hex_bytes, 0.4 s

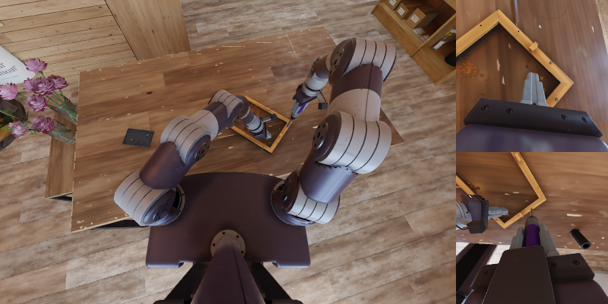R 315 674 481, -1 100 0, 86 1 50, 31. L 211 848 433, 58 82 1, 1 1 -100, 0. Base. Head 0 68. Camera 878, 0 93 37, 100 0 0

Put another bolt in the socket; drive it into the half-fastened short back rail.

7E080B88C800800800FF0800800800800800800FFD800800800800800
